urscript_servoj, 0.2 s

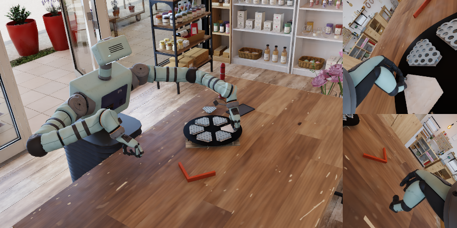R joints 56 85 -23 130 97 -91 77, 504 -260 147, 0 0 -100, 98 18 0, 18, tips 14 18 91, 14 60 92, 5 36 62. L joints 76 64 -53 70 110 -64 -1, 685 302 41, -2 2 -100, -81 58 3, 0, tips 14 -31 90, 16 -44 92, 6 -37 54. Torso joints 125. Base. Camera 1402 -1101 1007, -55 68 -48, 80 59 -7
servoj([0.9822, 1.4858, -0.4017, 2.2627, 1.6950, -1.5939, 1.3377]) # right
rq_move(198) # right
set_thumb([0.014, 0.018, 0.091]) # right
set_index([0.014, 0.060, 0.092]) # right
set_middle([0.005, 0.036, 0.062]) # right
servoj([1.3277, 1.1205, -0.9335, 1.2217, 1.9162, -1.1237, -0.0102]) # left
rq_move(255) # left
set_thumb([0.014, -0.031, 0.090]) # left
set_index([0.016, -0.044, 0.092]) # left
set_middle([0.006, -0.037, 0.054]) # left
set_torso([0.125])
set_base([0.000, 0.000, 0.0000])

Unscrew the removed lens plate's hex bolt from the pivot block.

servoj([0.9876, 1.4894, -0.3993, 2.2638, 1.7013, -1.5967, 1.3392]) # right
set_thumb([0.013, 0.018, 0.091]) # right
set_middle([0.005, 0.036, 0.063]) # right
servoj([1.3699, 1.1803, -1.0468, 1.3413, 1.7301, -1.0267, 0.3531]) # left
set_thumb([0.015, -0.034, 0.089]) # left
set_index([0.016, -0.041, 0.090]) # left
set_torso([0.123])
set_base([0.000, 0.000, 0.0004])
